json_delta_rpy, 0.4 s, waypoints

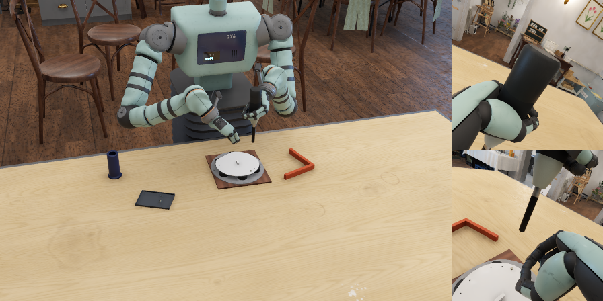R 443 -46 124, -16 43 -89, 94 33 -1, 0, tips 15 35 90, 17 42 91, 5 38 53. L 501 -36 259, 17 -93 -32, -96 -22 15, 0, tips 15 -40 101, 19 -50 104, 5 -39 101. Base. Camera 1899 -515 1050, -81 24 -53, 28 96 2

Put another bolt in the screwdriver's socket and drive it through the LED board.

{"right": {"position": {"x": -1.4, "y": 0.3, "z": -6.3}, "rotation": {"roll": 0.2, "pitch": -0.1, "yaw": 0.1}, "thumb": {"thumb_x": 1.7, "thumb_y": 9.0, "thumb_z": -5.3}, "index": {"index_x": 1.5, "index_y": -9.1, "index_z": -6.4}, "middle": {"middle_x": 0.0, "middle_y": -0.7, "middle_z": 0.6}}, "left": {"position": {"x": -2.7, "y": -0.2, "z": -6.0}, "rotation": {"roll": 0.0, "pitch": -0.7, "yaw": 0.0}, "thumb": {"thumb_x": 0.5, "thumb_y": -9.6, "thumb_z": -3.7}, "index": {"index_x": -0.5, "index_y": 3.8, "index_z": -1.0}, "middle": {"middle_x": 0.2, "middle_y": 3.7, "middle_z": -1.6}}}
